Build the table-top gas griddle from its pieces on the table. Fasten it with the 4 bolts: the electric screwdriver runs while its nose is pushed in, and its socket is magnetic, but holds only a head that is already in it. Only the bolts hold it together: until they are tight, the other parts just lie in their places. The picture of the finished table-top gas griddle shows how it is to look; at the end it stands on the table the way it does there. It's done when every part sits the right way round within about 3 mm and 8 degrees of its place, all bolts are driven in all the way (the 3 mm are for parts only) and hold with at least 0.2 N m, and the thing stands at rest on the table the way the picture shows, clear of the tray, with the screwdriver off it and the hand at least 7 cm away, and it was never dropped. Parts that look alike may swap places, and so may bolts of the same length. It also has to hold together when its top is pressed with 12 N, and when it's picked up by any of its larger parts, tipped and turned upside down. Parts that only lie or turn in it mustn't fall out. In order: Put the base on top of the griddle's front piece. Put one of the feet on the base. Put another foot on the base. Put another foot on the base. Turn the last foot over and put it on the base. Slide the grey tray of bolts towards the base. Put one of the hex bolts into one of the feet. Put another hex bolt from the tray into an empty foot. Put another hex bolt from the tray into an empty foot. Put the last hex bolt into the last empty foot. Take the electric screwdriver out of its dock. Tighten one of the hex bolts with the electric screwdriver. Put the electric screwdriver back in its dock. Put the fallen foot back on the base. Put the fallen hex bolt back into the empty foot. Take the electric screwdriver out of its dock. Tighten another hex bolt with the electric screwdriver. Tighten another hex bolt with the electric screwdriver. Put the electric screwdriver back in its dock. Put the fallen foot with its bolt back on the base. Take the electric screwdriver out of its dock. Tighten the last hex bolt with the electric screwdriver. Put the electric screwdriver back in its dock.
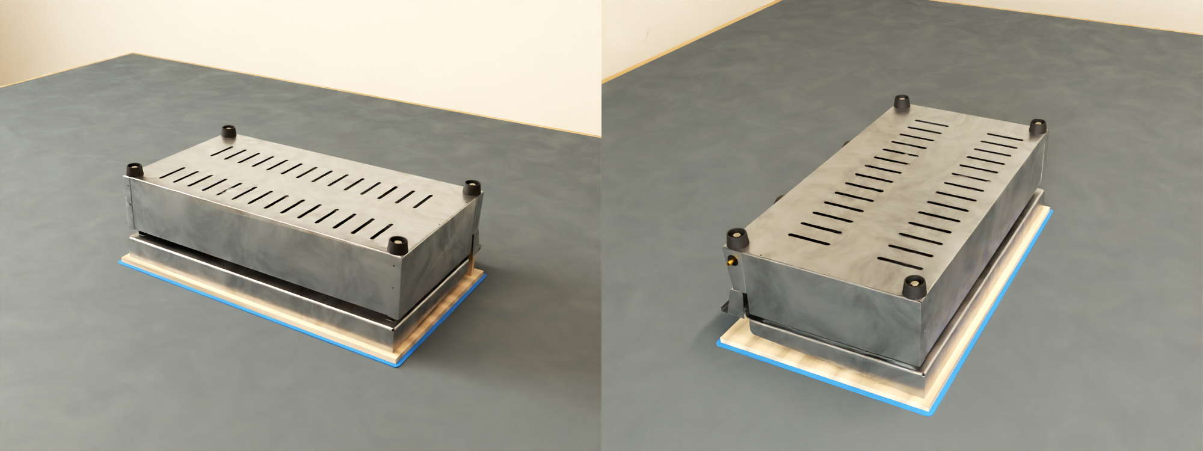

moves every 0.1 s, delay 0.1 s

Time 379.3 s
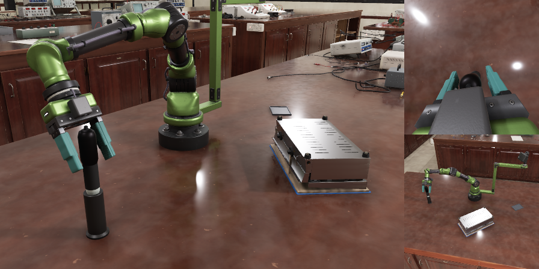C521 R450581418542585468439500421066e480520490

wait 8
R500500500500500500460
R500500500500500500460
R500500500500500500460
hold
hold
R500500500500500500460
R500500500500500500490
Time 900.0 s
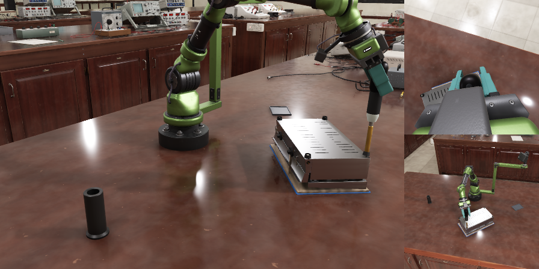C521 R607556469553585494487501401039e515504520

R499501498
hold
hold
hold
hold
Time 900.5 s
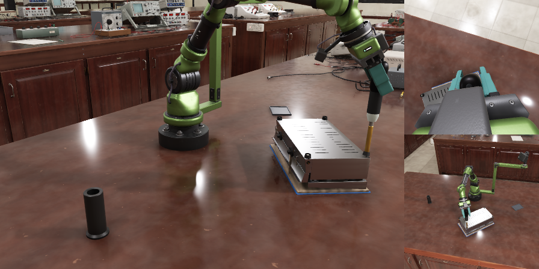C521 R607556469553585494487502401039e515504520

hold
hold
hold
hold
hold
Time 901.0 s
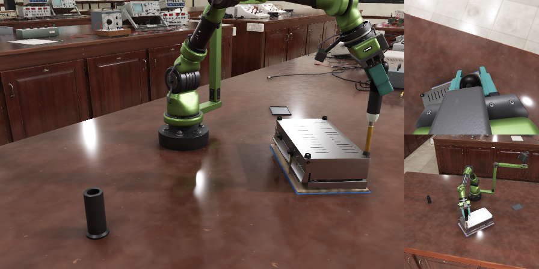C521 R607556469553585494487502401039e515504520

hold
hold
hold
hold
hold
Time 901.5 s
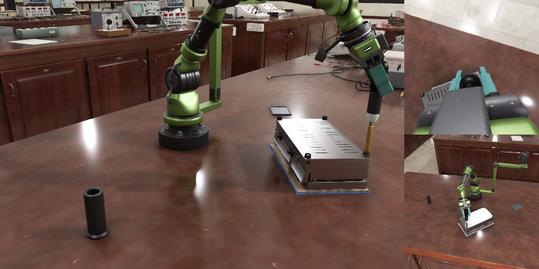C521 R607556469553585494487502401039e515504520

hold
hold
hold
hold
hold
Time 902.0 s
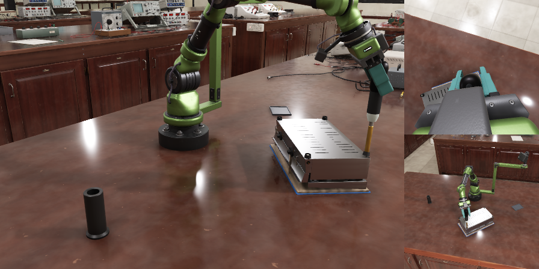C521 R607556469553585494487502401039e515504520

hold
hold
hold
hold
hold
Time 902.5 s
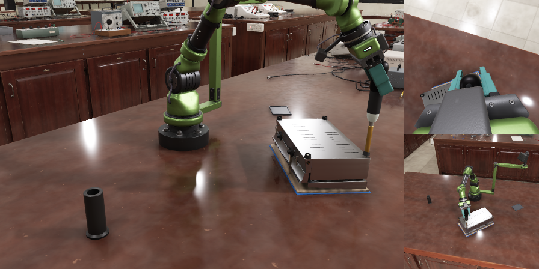C521 R607556469553585494487502401039e515504520

hold
hold
hold
hold
hold
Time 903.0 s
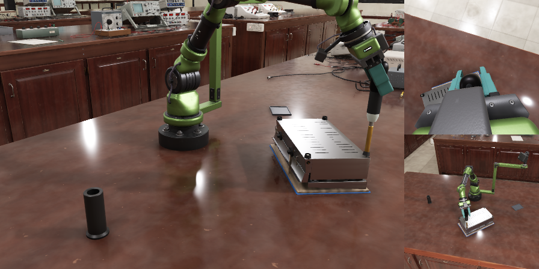C521 R607556469553585494487502401039e515504520

hold
hold
hold
hold
hold
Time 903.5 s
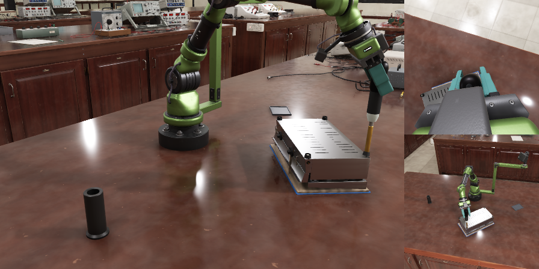C521 R607556469553585494487502401039e515504520

hold
hold
hold
hold
hold
